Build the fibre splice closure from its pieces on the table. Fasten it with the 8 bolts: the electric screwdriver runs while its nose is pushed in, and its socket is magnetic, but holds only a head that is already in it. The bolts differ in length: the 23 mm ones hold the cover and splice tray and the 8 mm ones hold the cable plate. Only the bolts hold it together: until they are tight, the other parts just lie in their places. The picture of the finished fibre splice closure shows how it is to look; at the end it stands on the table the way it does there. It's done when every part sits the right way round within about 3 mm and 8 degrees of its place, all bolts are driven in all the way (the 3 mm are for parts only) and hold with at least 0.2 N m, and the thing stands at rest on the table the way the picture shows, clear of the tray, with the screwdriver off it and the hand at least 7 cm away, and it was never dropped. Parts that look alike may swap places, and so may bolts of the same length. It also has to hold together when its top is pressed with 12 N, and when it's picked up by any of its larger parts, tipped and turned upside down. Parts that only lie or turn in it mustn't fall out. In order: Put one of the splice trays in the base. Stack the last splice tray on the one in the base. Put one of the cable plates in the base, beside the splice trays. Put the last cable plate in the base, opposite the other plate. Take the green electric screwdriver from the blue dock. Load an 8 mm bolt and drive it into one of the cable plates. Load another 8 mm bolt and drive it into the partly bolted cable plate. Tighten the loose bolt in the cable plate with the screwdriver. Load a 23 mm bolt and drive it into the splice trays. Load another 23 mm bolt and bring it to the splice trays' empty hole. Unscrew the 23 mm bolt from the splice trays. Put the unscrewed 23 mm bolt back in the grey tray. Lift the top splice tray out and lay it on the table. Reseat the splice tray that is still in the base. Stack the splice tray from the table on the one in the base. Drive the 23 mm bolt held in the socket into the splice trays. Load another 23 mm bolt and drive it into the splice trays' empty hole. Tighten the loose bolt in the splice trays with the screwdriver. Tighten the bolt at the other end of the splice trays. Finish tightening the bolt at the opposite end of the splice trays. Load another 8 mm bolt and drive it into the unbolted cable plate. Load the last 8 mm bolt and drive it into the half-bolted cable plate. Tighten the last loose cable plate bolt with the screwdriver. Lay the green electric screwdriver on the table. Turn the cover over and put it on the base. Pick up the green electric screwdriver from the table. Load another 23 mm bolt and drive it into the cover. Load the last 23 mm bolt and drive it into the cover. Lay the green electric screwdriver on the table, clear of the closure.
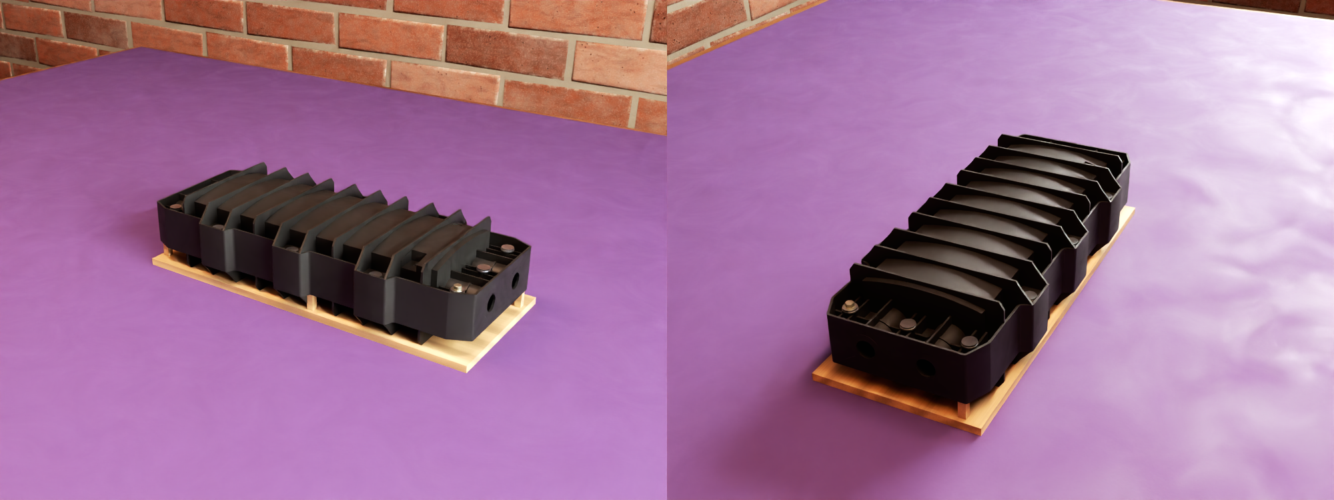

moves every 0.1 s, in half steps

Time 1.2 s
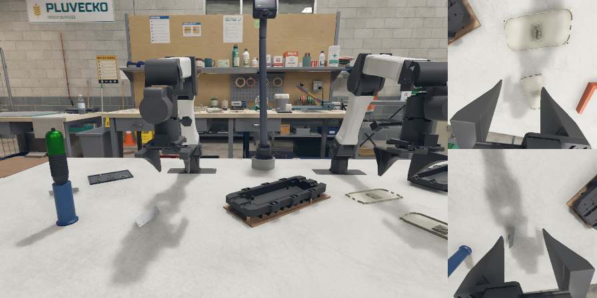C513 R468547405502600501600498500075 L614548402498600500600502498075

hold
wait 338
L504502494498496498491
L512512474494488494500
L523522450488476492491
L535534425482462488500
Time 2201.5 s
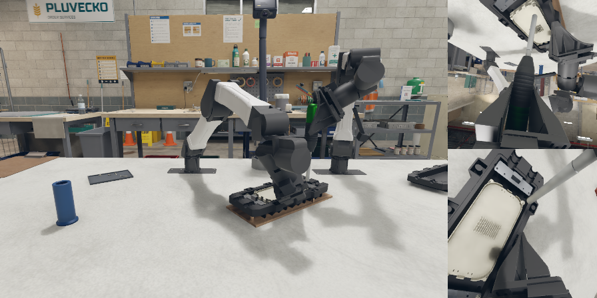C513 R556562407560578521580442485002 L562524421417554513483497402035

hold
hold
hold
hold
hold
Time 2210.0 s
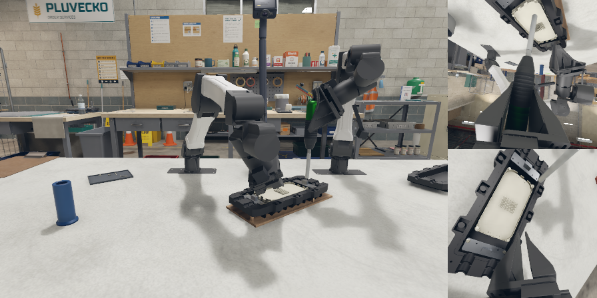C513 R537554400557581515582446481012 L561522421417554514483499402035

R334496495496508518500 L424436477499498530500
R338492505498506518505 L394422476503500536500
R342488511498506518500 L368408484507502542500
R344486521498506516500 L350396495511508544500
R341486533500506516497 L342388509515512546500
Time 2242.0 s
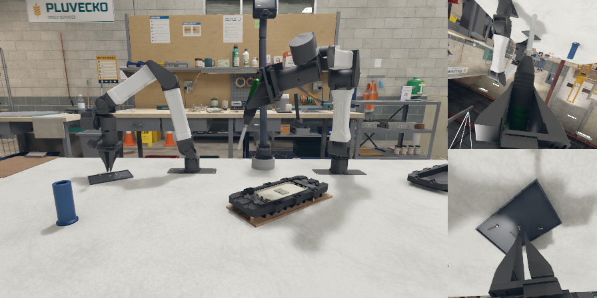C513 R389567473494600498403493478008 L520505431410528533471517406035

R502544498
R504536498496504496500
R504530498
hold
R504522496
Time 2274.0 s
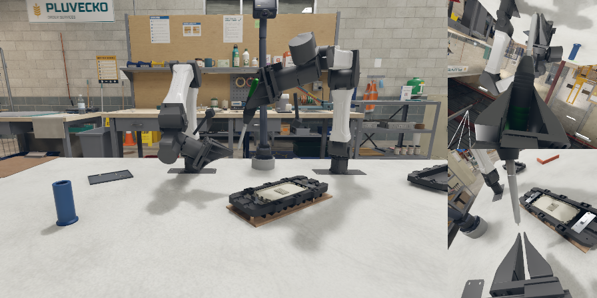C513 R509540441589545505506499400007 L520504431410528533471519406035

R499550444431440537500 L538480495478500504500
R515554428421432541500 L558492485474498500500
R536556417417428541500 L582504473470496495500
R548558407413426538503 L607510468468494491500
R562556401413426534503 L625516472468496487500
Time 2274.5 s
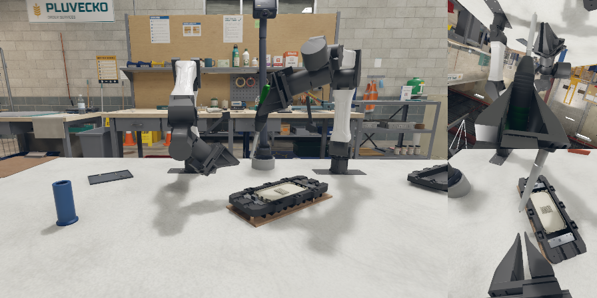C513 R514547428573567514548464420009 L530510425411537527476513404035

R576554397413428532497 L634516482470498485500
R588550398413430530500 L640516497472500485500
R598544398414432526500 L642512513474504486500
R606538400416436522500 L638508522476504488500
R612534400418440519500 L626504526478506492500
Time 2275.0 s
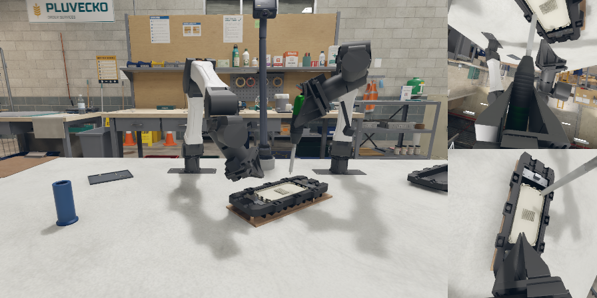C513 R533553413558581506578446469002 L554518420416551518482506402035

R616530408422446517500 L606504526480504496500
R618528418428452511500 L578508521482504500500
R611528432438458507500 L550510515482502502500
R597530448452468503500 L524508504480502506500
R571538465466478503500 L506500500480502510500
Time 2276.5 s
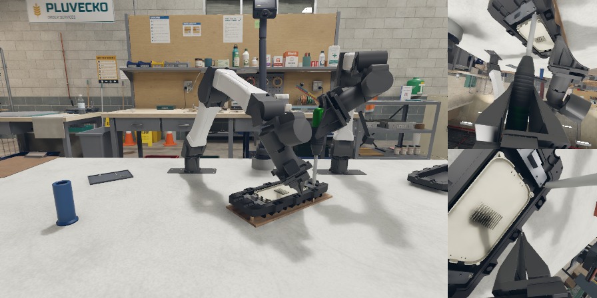C513 R556560404555583492583447514002 L568527423418556515483501401035

R486558506506502512500
R478568508506502516500
R472580511508502520500
R468584513510502524500
R468584515
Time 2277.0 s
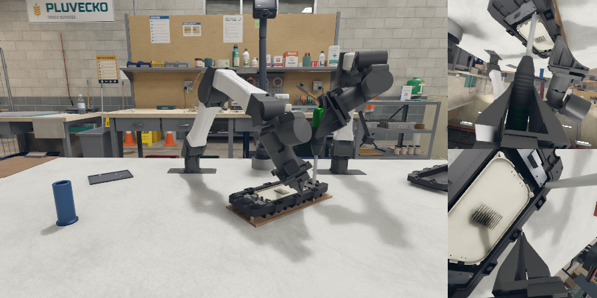C513 R556561404554584492584447514002 L568527423418556515483501401035

R468584515
hold
hold
hold
hold
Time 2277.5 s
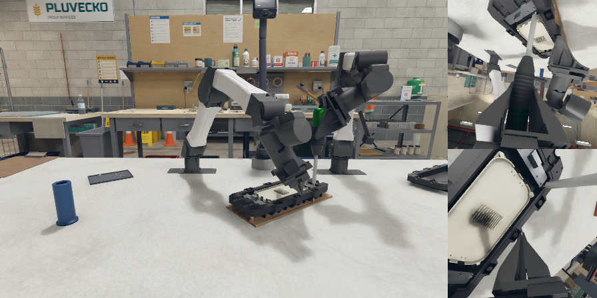C513 R556561404554584492584447514002 L568527423418556515483501401035

hold
hold
hold
hold
hold
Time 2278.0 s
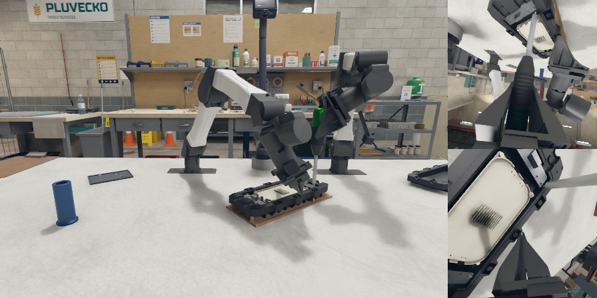C513 R556561404554584492584447514002 L568527423418556515483501401035

hold
hold
hold
hold
hold
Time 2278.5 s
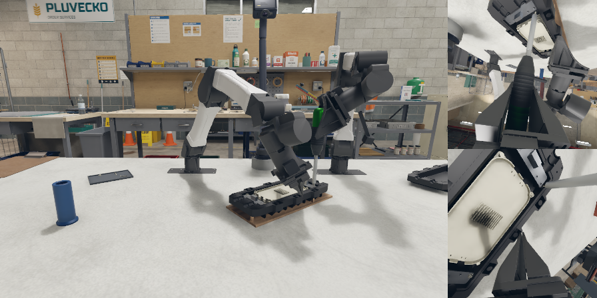C513 R556561404554584492584447514002 L568527423418556515483501401035

hold
hold
hold
hold
hold
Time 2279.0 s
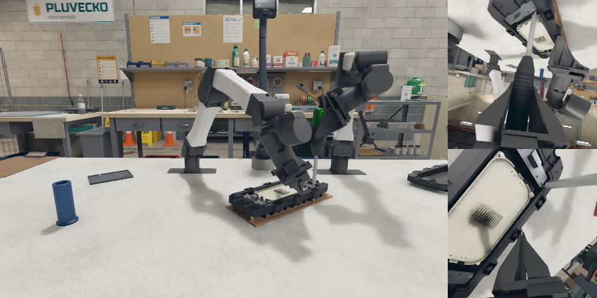C513 R556561404554584492584447514002 L568527423418556515483501401035

hold
hold
hold
hold
hold
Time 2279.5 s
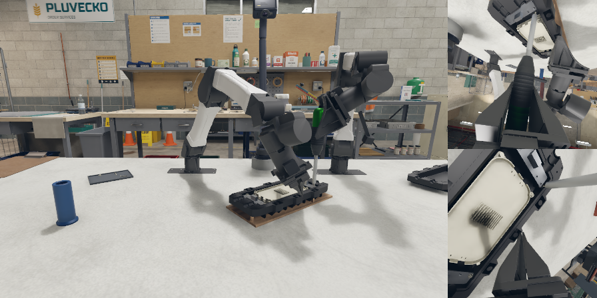C513 R556561404554584492584447514002 L568527423418556515483501401035

hold
hold
hold
hold
hold
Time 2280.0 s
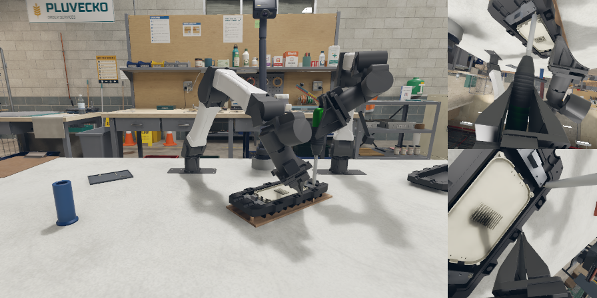C513 R556561404554584492584447514002 L568527423418556515483501401035

hold
hold
hold
hold
hold
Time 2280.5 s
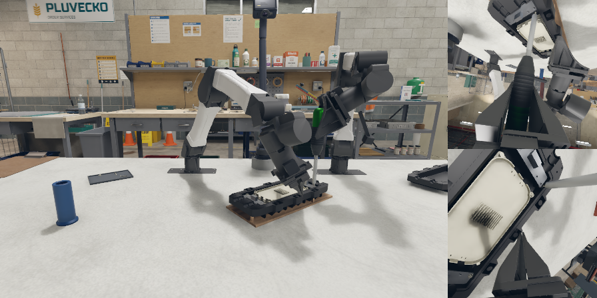C513 R556561404554584492584447514002 L568527423418556515483501401035

hold
hold
hold
hold
hold
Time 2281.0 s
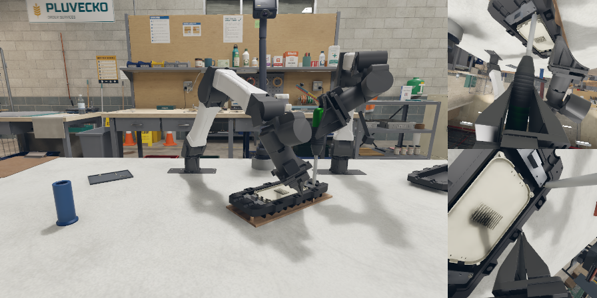C513 R556561404554584492584447514002 L568527423418556515483501401035

hold
hold
hold
hold
hold
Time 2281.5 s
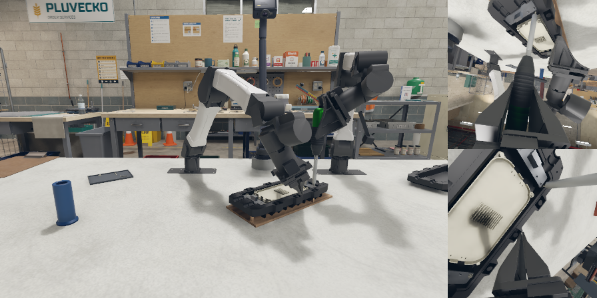C513 R556561404554584492584447514002 L568527423418556515483501401035

hold
hold
hold
hold
hold
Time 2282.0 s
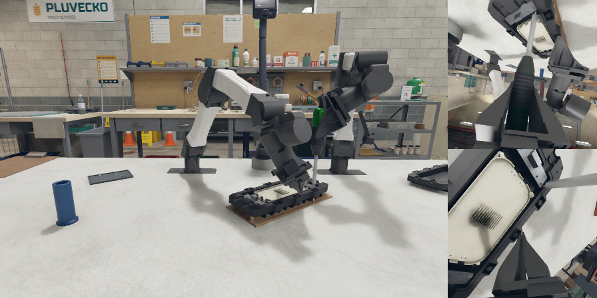C513 R556561404554584492584447514002 L568527423418556515483501401035

hold
hold
hold
hold
hold
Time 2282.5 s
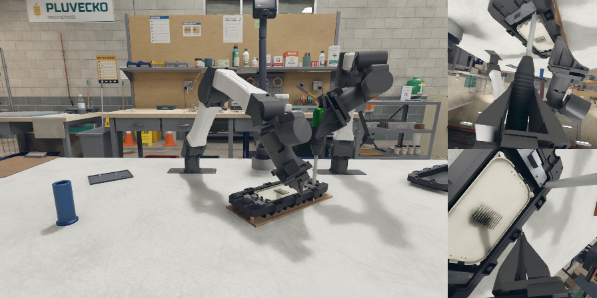C513 R556561404554584492584447514002 L568527423418556515483501401035

hold
hold
hold
hold
hold
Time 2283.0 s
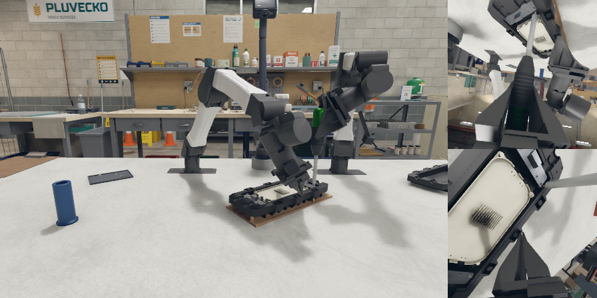C513 R556561404554584492584447514002 L568527423418556515483501401035

hold
hold
hold
hold
hold
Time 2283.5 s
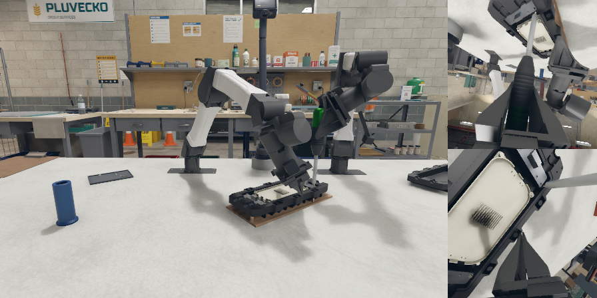C513 R556561404554584492584447514002 L568527423418556515483501401035

hold
hold
hold
hold
hold
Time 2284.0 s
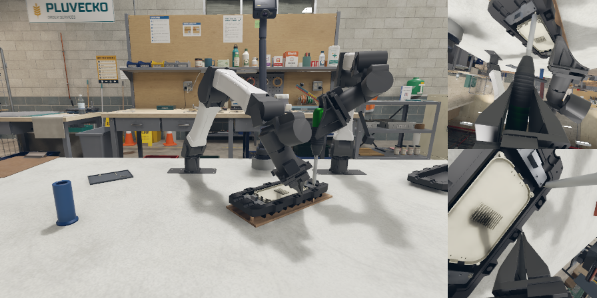C513 R556561404554584492584447514002 L568527423418556515483501401035

hold
L494474498492500508500
L494478498498496504500
L494478500500496504500
L490474498498498508500
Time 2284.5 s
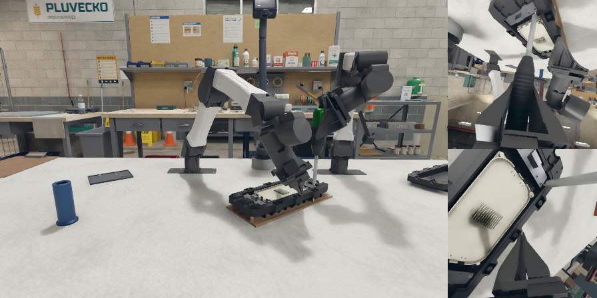C513 R556561404554584492584447514002 L568527423419556515484503401035

L488472498494500512500
hold
hold
hold
hold
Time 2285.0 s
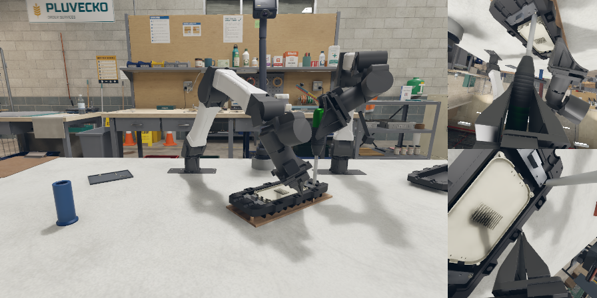C513 R556561404554584492584447514002 L568527423419556515484503401035

hold
hold
hold
hold
hold
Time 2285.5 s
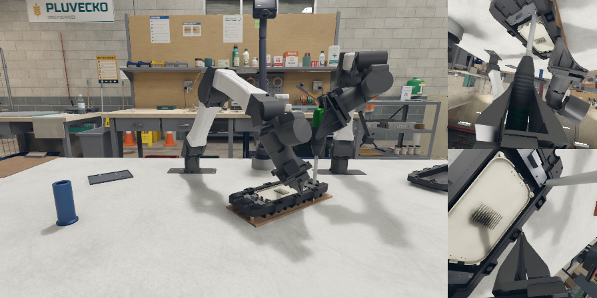C513 R556561404554584492584447514002 L568527423419556515484503401035

hold
hold
hold
hold
hold
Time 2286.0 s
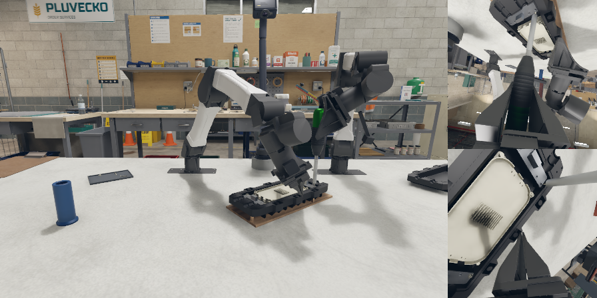C513 R556561404554584492584447514002 L568527423419556515484503401035

hold
hold
hold
hold
hold
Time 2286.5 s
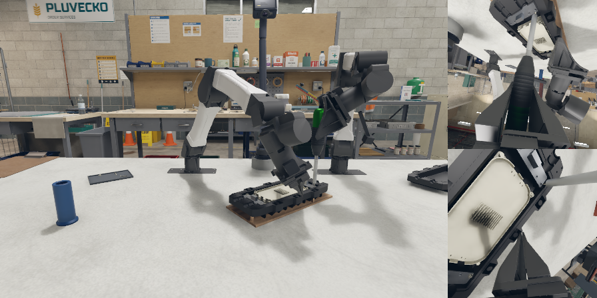C513 R556561404554584492584447514002 L568527423419556515484503401035

hold
hold
hold
hold
hold
